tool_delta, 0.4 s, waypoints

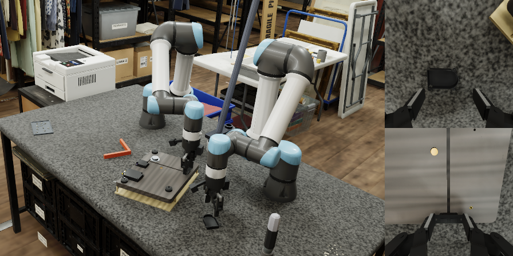R 67 945 1526, -1 100 2, 38 -1 92, 52. L 160 966 1288, 1 100 0, -31 0 95, 84. Camera 1032, 4 44 90, 100 -9 0

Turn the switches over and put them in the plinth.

R500500508500500500490 L500500500500500500500
